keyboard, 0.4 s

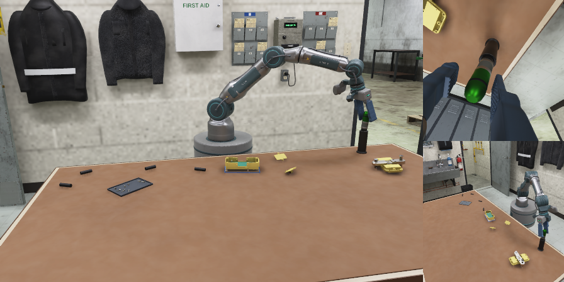R 728 376 1639, 29 95 10, -31 0 95, 58. Base. Camera 550, -1 28 96, 100 2 0

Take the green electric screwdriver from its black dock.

> a1 r52 s1
